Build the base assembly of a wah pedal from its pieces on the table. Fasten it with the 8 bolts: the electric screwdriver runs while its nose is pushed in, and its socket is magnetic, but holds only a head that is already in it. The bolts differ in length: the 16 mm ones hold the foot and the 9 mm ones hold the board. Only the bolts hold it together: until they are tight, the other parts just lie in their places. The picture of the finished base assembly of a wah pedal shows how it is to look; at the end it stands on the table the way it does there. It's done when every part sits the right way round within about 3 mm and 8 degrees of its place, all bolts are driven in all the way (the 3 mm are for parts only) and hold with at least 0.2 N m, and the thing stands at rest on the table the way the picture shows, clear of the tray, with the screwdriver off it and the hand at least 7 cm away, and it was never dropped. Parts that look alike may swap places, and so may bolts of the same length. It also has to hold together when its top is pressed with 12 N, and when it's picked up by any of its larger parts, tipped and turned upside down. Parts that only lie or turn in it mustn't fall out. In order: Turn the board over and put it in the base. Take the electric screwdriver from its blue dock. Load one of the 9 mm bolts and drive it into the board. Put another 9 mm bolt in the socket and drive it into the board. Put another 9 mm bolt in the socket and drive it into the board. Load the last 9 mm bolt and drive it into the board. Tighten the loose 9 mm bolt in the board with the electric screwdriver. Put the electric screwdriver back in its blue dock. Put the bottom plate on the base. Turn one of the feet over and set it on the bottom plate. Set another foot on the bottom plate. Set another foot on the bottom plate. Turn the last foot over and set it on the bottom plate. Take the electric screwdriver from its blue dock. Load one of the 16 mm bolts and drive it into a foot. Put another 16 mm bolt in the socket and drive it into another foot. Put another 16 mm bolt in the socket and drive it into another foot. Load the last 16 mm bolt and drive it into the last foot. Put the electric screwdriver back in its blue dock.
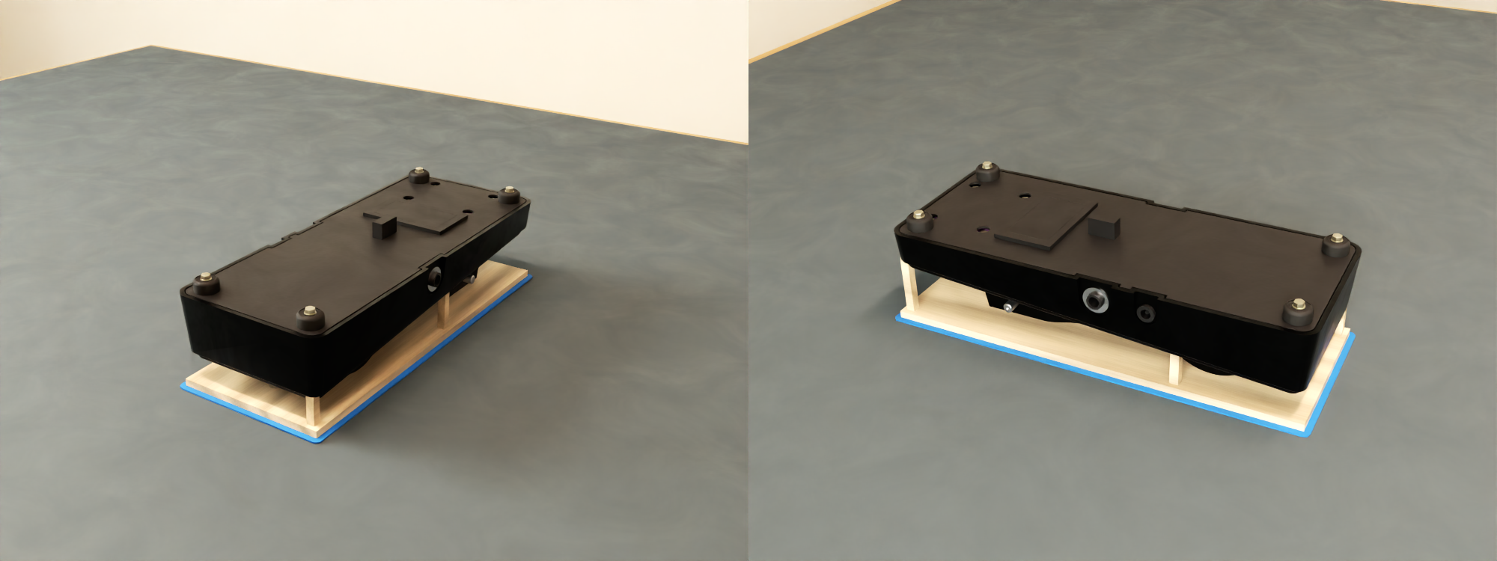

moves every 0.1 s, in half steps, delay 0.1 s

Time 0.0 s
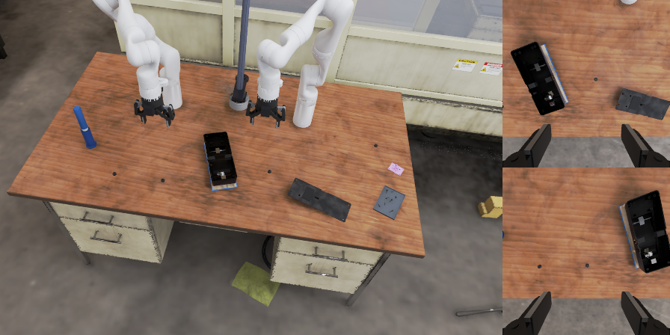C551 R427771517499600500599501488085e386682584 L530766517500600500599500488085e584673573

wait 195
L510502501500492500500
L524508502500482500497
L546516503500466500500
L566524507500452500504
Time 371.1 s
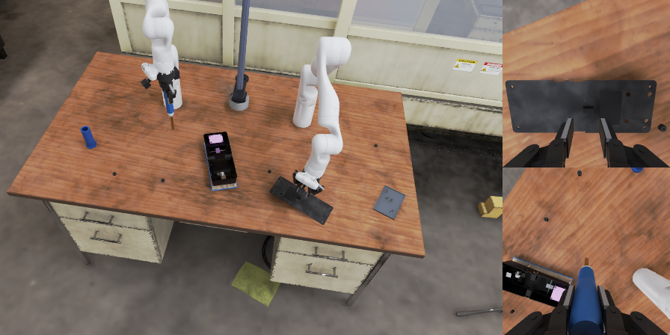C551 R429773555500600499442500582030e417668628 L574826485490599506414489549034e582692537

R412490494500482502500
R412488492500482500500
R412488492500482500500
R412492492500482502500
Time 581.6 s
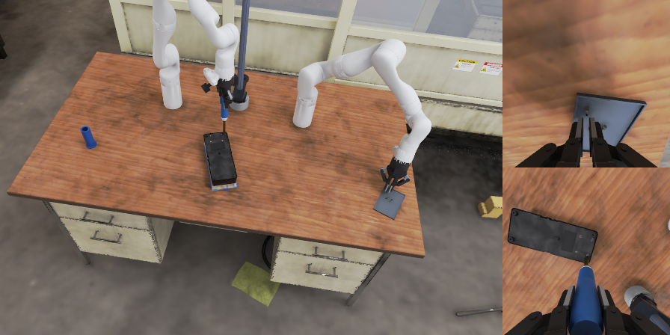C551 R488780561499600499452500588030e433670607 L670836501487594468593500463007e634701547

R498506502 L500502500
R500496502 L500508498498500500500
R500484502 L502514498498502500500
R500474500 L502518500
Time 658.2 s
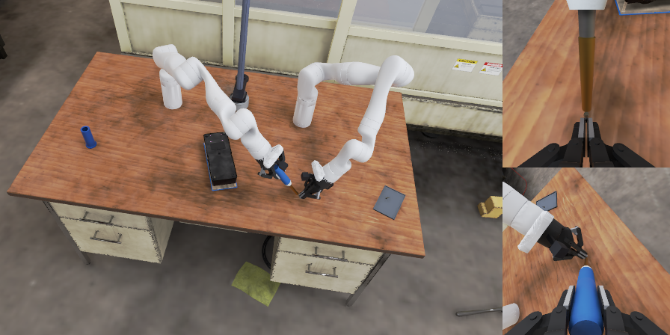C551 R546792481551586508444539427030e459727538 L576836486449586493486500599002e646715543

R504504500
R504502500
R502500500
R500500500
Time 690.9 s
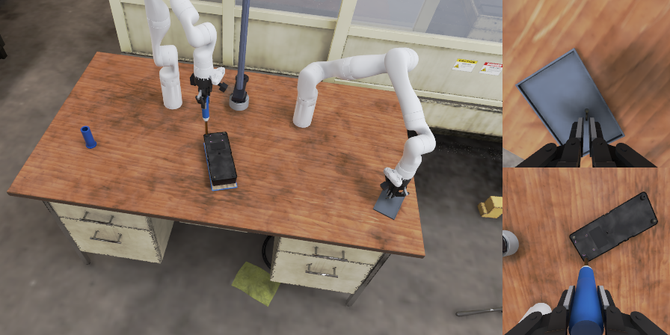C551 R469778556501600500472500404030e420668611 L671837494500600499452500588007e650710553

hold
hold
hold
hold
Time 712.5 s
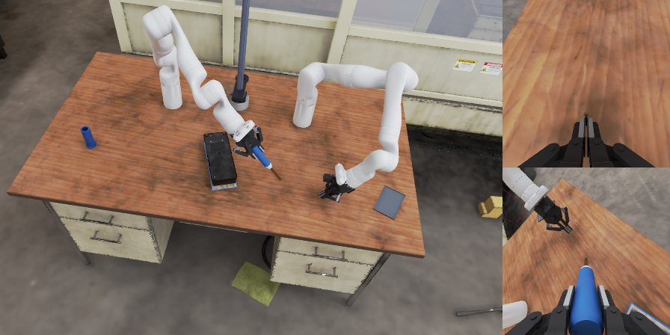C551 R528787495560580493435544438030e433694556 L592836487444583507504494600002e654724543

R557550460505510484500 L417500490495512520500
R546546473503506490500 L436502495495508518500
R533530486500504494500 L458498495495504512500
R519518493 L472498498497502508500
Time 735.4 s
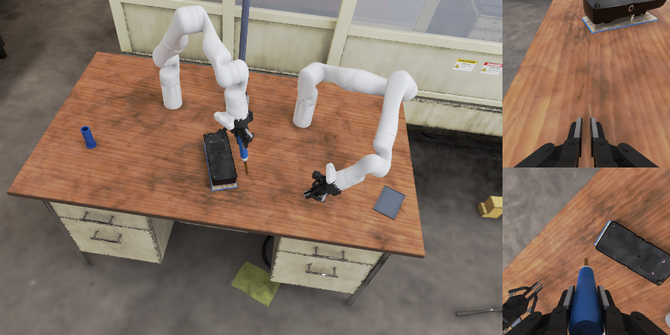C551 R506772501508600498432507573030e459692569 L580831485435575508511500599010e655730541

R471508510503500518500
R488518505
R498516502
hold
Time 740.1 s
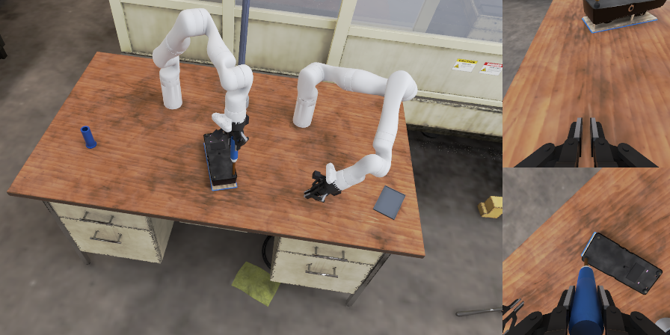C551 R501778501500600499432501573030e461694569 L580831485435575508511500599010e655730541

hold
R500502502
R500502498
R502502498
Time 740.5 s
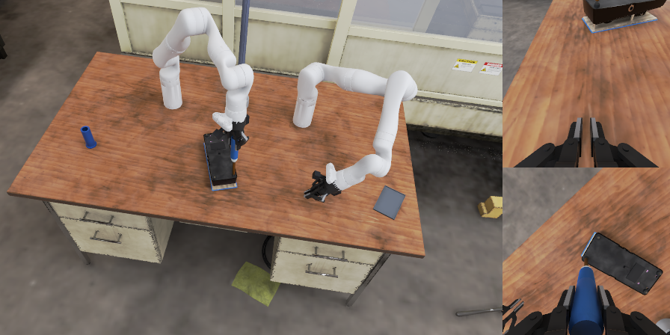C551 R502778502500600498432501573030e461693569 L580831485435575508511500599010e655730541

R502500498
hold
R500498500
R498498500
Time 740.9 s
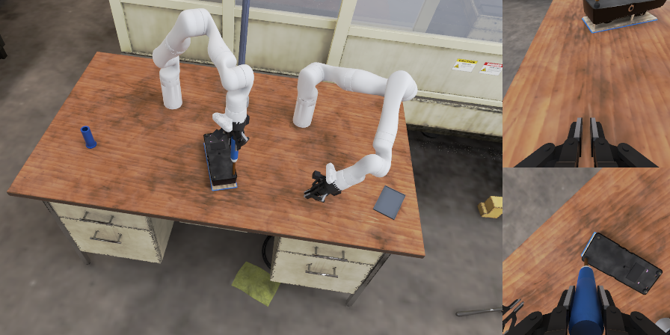C551 R502778502499600499432500573030e462694569 L580831485435575508511500599010e655730541

R496498502
R498498500
R500498500
R502498500
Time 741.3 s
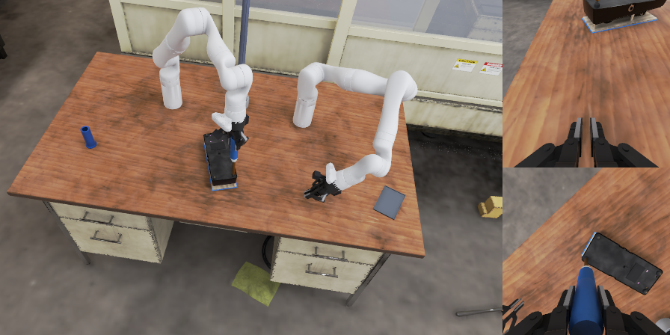C551 R501778502500600499432501573030e461694569 L580831485435575508511500599010e655730541

hold
hold
hold
hold
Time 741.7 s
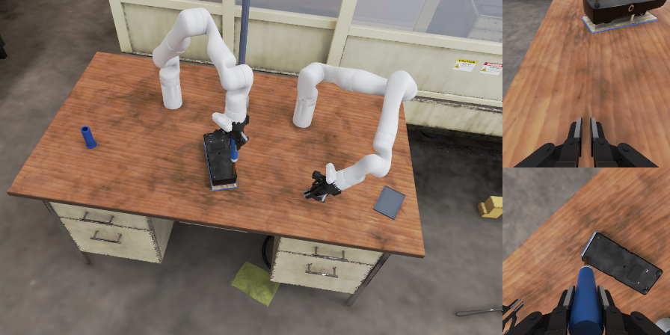C551 R501778502500600499432501573030e461694569 L580831485435575508511500599010e655730541

hold
R500498500502500500500
hold
hold
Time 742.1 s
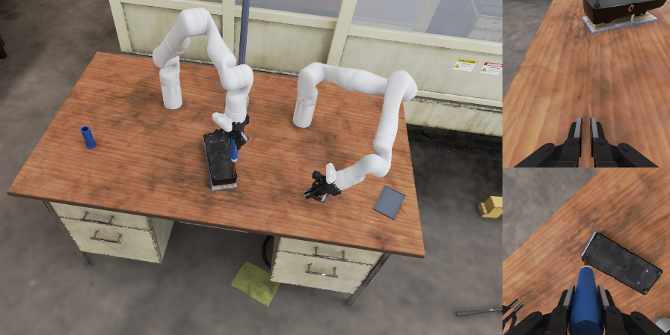C551 R502778502500600499432500573030e461694569 L580831485435575508511500599010e655730541

hold
hold
hold
hold
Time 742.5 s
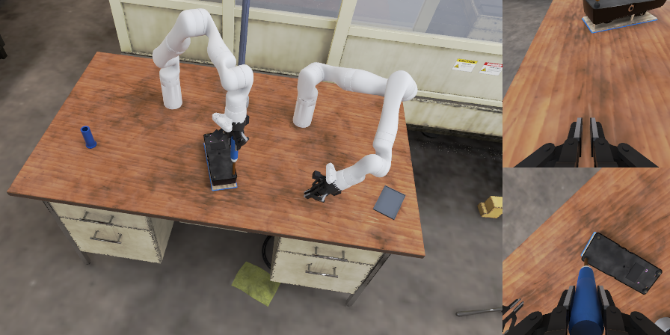C551 R501778502500600499432500573030e461694569 L580831485435575508511500599010e655730541

hold
hold
hold
hold
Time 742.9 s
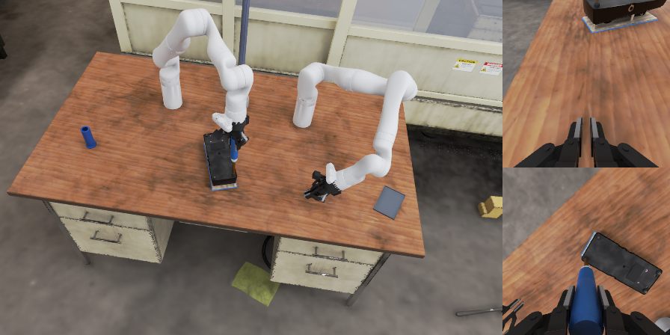C551 R502778502500600499432500573030e461694569 L580831485435575508511500599010e655730541

hold
hold
hold
hold
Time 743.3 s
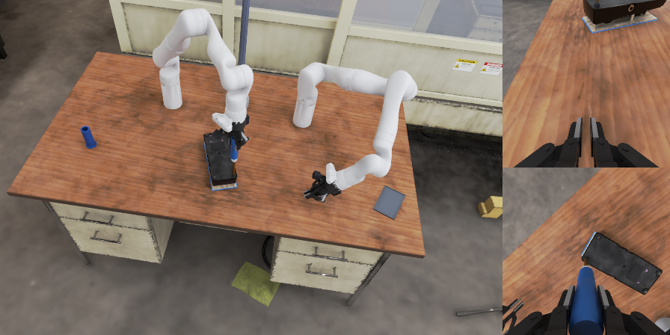C551 R502778502500600499432500573030e461694569 L580831485435575508511500599010e655730541

hold
hold
hold
hold
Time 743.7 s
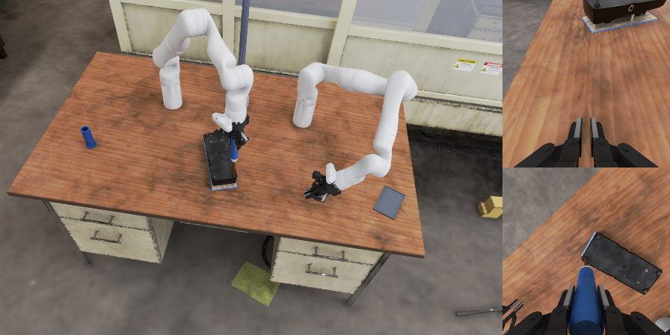C551 R502778502500600499432500573030e461694569 L580831485435575508511500599010e655730541

hold
hold
hold
hold
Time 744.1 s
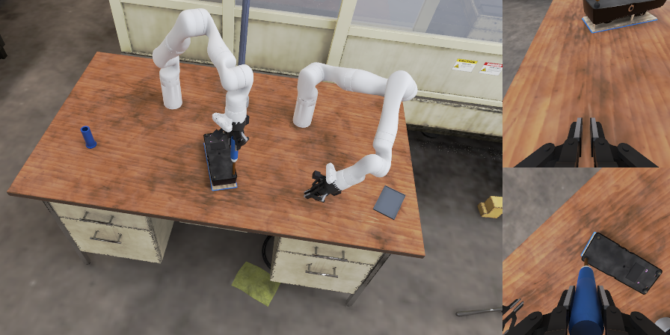C551 R502778502500600499432500573030e461694569 L580831485435575508511500599010e655730541

hold
hold
hold
hold
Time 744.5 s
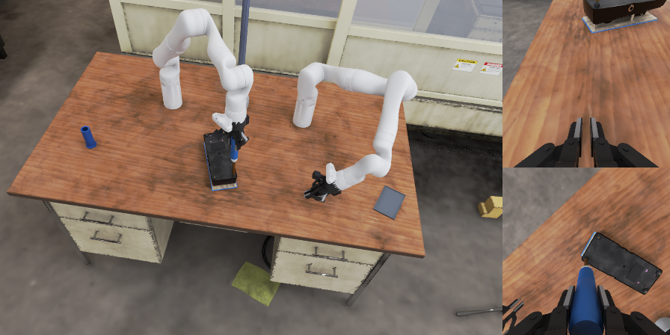C551 R502778502500600499432500573030e461694569 L580831485435575508511500599010e655730541

hold
hold
hold
R500502500
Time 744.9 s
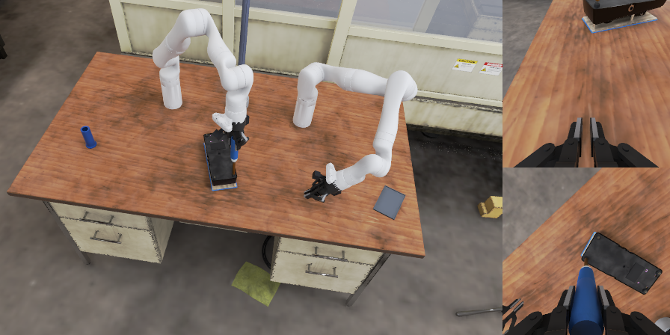C551 R502778502500600499432500573030e461694569 L580831485435575508511500599010e655730541

R500506500
R500510502
R500514502
hold
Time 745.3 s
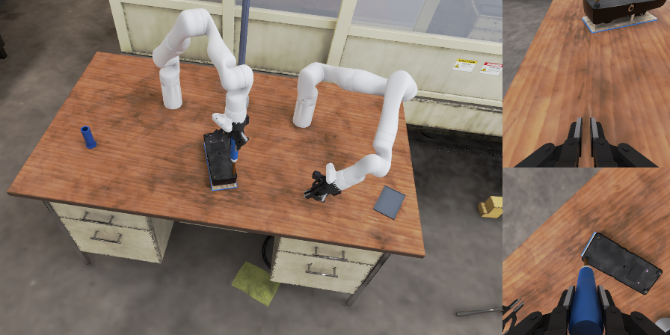C551 R501778502500600499432500573030e461694569 L580831485435575508511500599010e655730541

hold
R500512502
hold
R500514502
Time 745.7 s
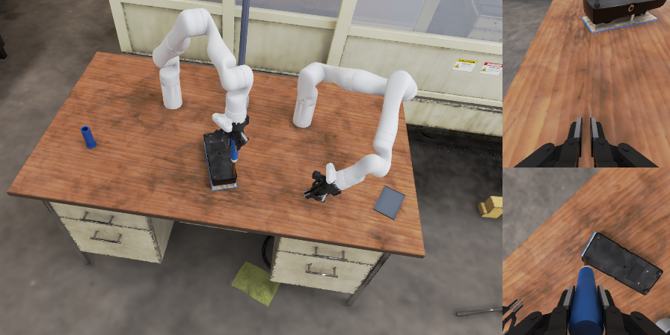C551 R502779502500600499432501573030e461694569 L580831485435575508511500599010e655730541

hold
hold
hold
hold
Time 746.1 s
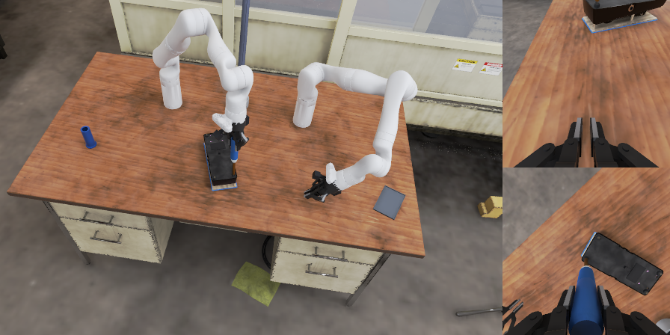C551 R502779502500600499432501573030e461694569 L580831485435575508511500599010e655730541

R500514500
hold
hold
hold
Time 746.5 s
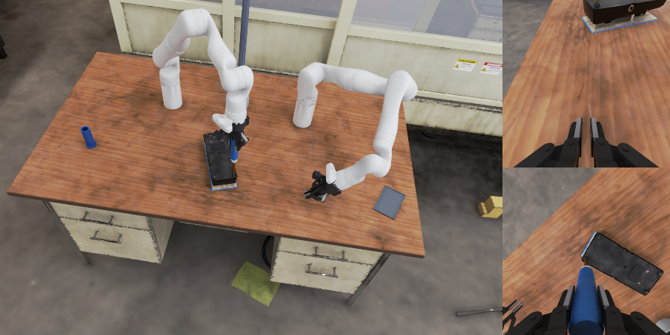C551 R502779501500600499432500573030e462694569 L580831485435575508511500599010e655730541

hold
R500514502
hold
hold
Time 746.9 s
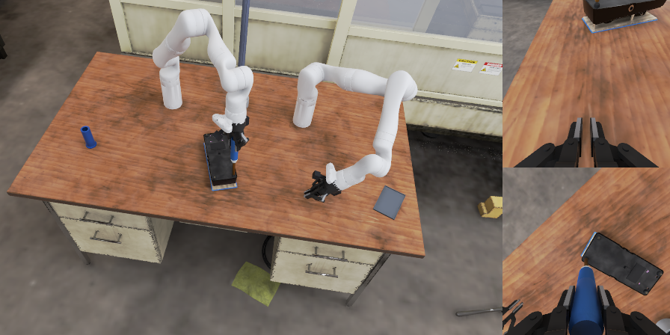C551 R502779501500600499432500573030e462694569 L580831485435575508511500599010e655730541

hold
hold
hold
hold
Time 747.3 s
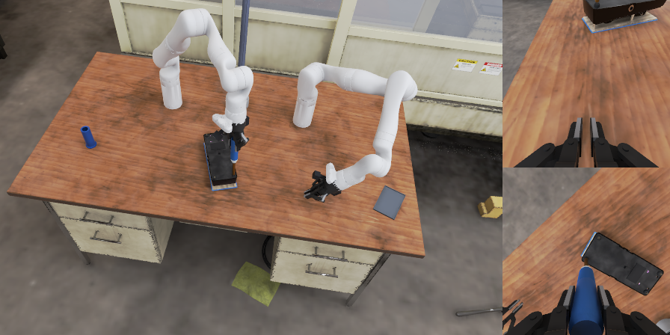C551 R502779502500600499432500573030e462694569 L580831485435575508511500599010e655730541

hold
R500514502
hold
hold
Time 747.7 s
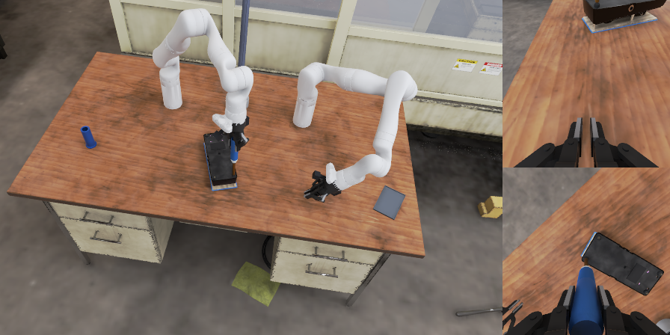C551 R502779502500600499432500573030e462694569 L580831485435575508511500599010e655730541

hold
hold
hold
hold
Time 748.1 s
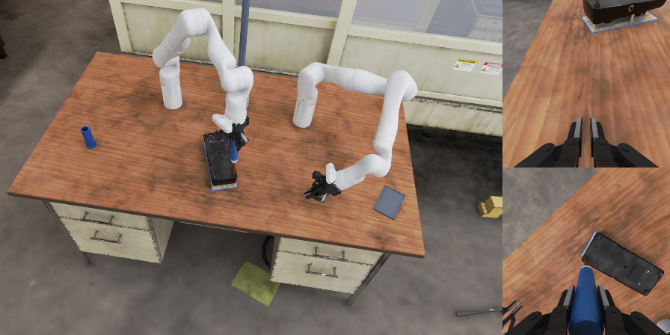C551 R502779502500600499432500573030e462694569 L580831485435575508511500599010e655730541

R500514502
hold
hold
hold
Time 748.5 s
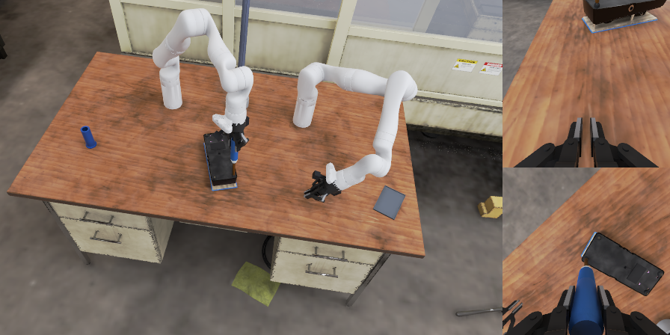C551 R502780502500600499432500573030e462694569 L580831485435575508511500599010e655730541

hold
hold
hold
R500514502
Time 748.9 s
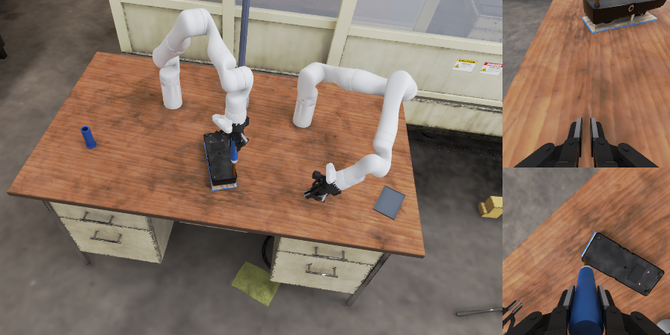C551 R502780502500600499432501573030e462694569 L580831485435575508511500599010e655730541

hold
hold
hold
hold
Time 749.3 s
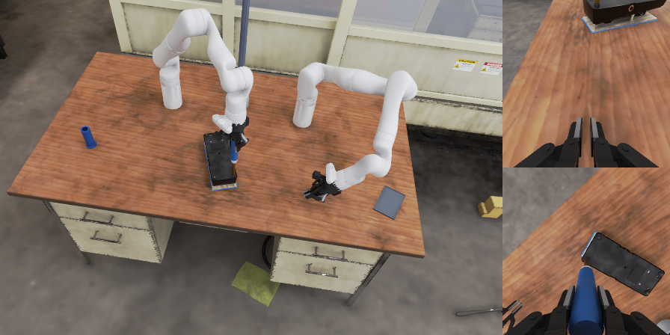C551 R502780502500600499432501573030e462694569 L580831485435575508511500599010e655730541

hold
hold
hold
R500514500
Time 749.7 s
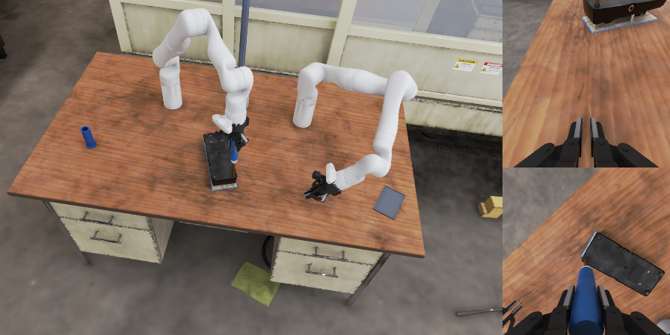C551 R502780502500600499432501573030e462694569 L580831485435575508511500599010e655730541

hold
hold
hold
hold
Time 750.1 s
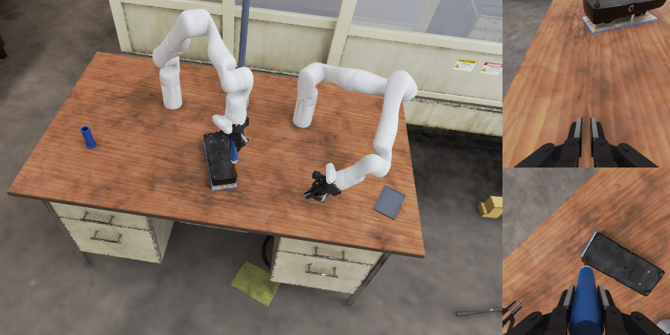C551 R502780501500600499432500573030e462694569 L580831485435575508511500599010e655730541

hold
hold
R500514502
hold
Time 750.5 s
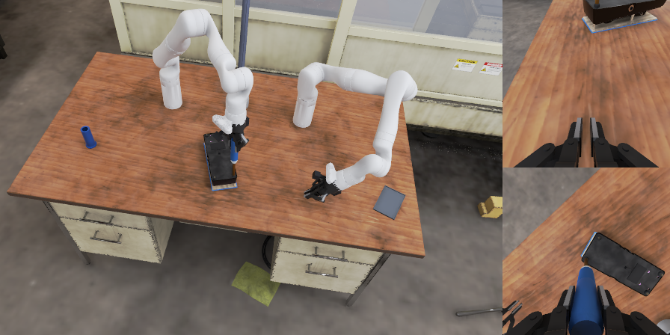C551 R502780501500600499432500573030e462694569 L580831485435575508511500599010e655730541

R500512502
R500512502502500500500
hold
hold
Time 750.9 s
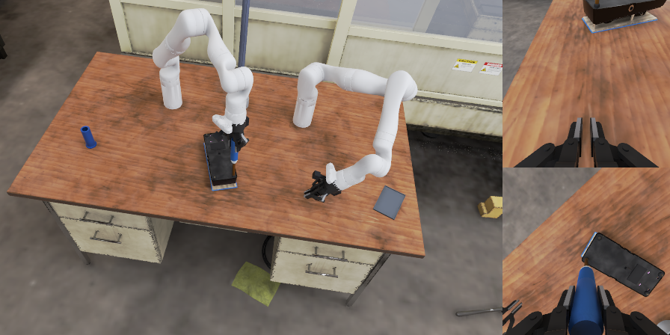C551 R502780501500600499431501573030e462694569 L580831485435575508511500599010e655730541

hold
hold
R500514502
hold
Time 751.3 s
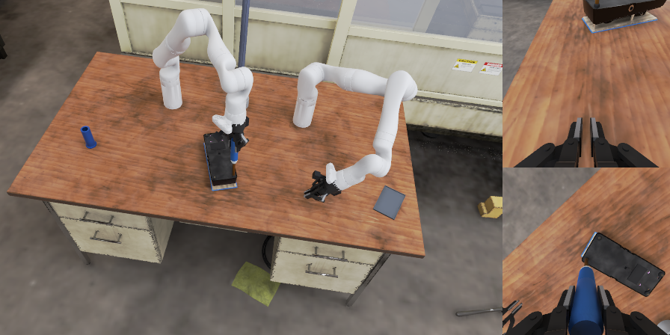C551 R502780501500600499432501573030e461694569 L580831485435575508511500599010e655730541

hold
hold
hold
hold
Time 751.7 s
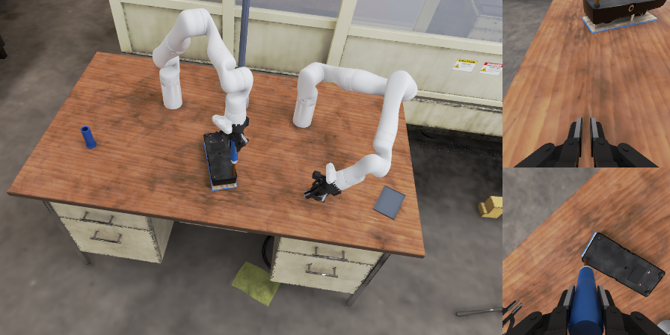C551 R501780501500600499432501573030e461694569 L580831485435575508511500599010e655730541

hold
Re493502491
hold
hold
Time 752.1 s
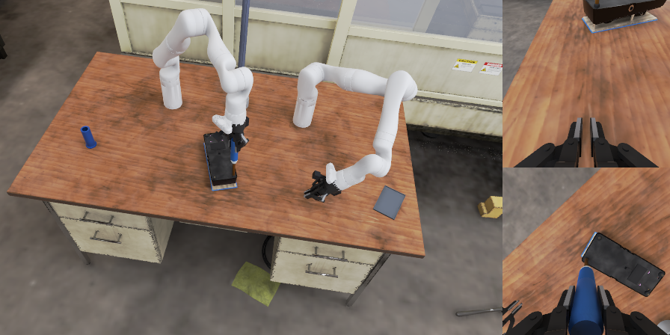C551 R502780502500600499432501573030e460694568 L580831485435575508511500599010e655730541

hold
hold
hold
hold
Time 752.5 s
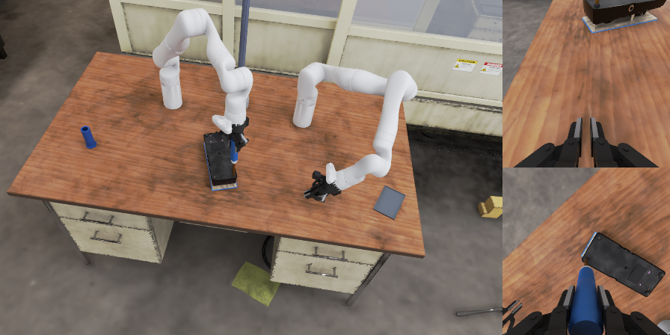C551 R501780501500600499432501573030e460694568 L580831485435575508511500599010e655730541

hold
hold
hold
hold
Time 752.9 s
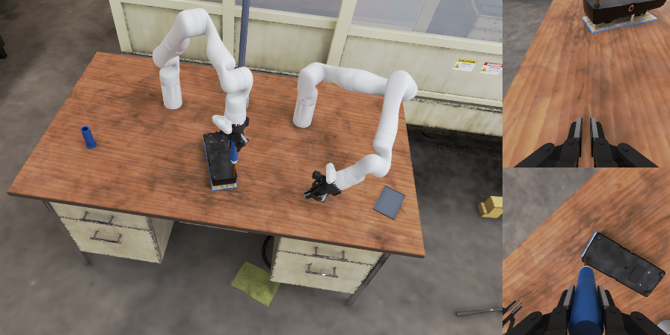C551 R501780501500600499432501573030e460694568 L580831485435575508511500599010e655730541

hold
hold
hold
hold
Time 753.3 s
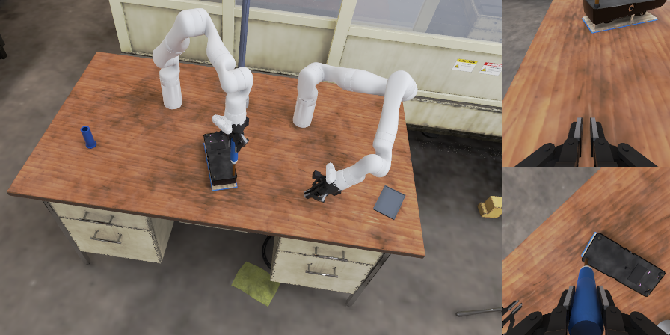C551 R501780501500600499432501573030e460694568 L580831485435575508511500599010e655730541

hold
hold
hold
hold
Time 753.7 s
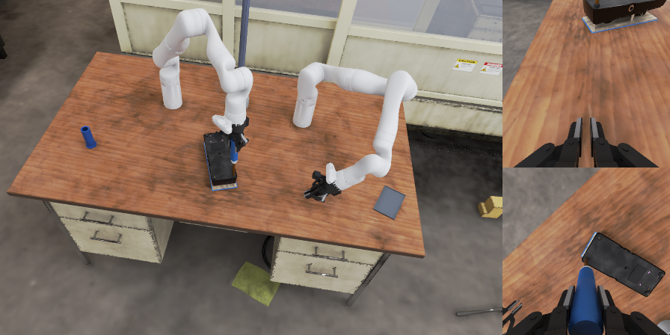C551 R501780501500600499432501573030e460694568 L580831485435575508511500599010e655730541

hold
hold
hold
hold
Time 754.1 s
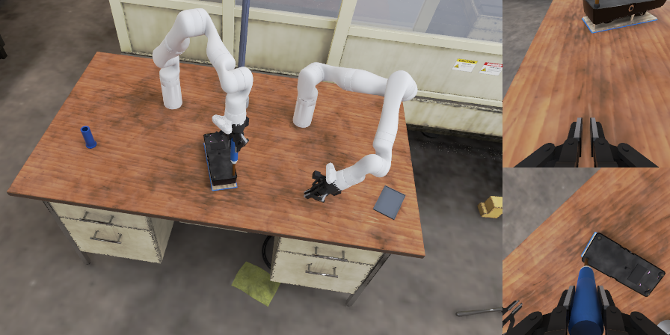C551 R501780501500600499432501573030e460694568 L580831485435575508511500599010e655730541

hold
hold
hold
hold
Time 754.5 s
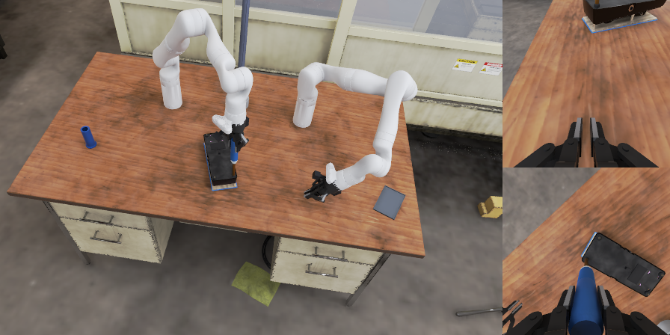C551 R501780501500600499432501573030e460694568 L580831485435575508511500599010e655730541

hold
hold
hold
hold
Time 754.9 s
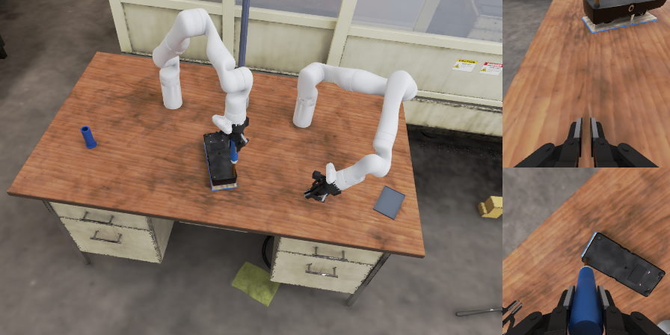C551 R501780501500600499432501573030e460694568 L580831485435575508511500599010e655730541

hold
hold
hold
hold
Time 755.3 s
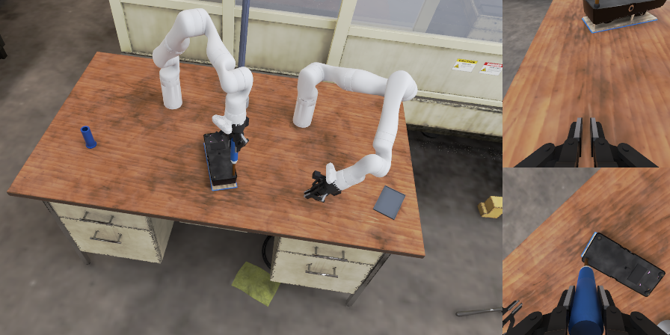C551 R501780501500600499432501573030e460694568 L580831485435575508511500599010e655730541

hold
hold
hold
hold
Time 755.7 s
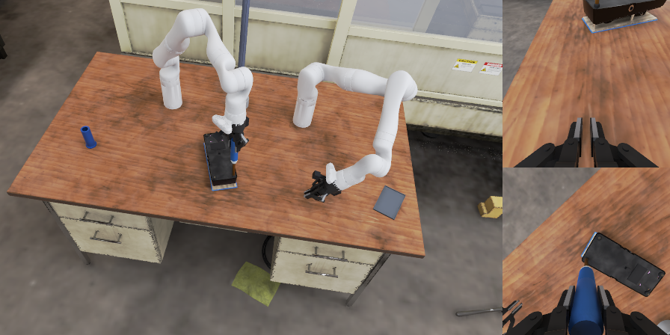C551 R501780501500600499432501573030e460694568 L580831485435575508511500599010e655730541

hold
hold
hold
hold
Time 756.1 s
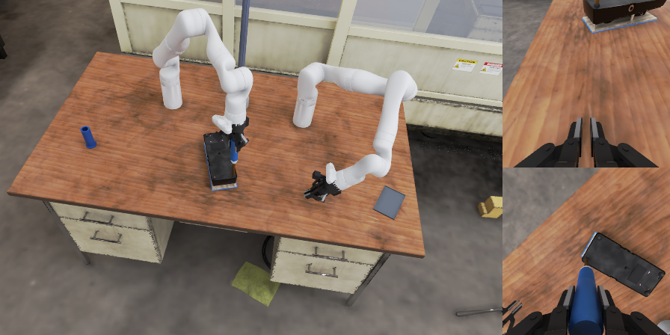C551 R501780501500600499432501573030e460694568 L580831485435575508511500599010e655730541

hold
hold
hold
hold
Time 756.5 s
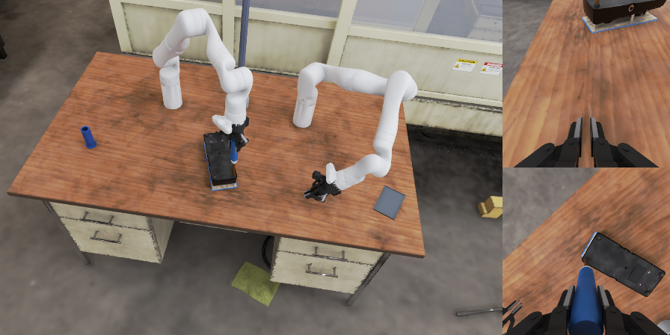C551 R501780501500600499432501573030e460694568 L580831485435575508511500599010e655730541

hold
hold
hold
hold
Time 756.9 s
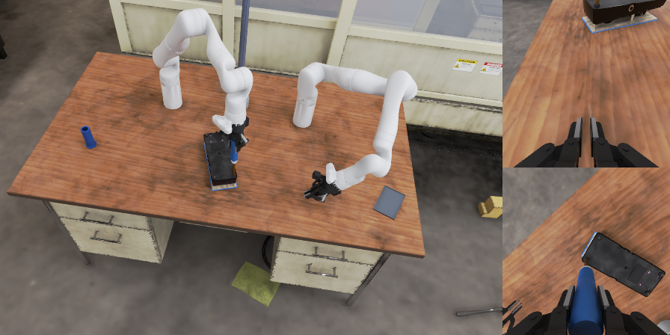C551 R501780501500600499432501573030e460694568 L580831485435575508511500599010e655730541

hold
hold
hold
hold
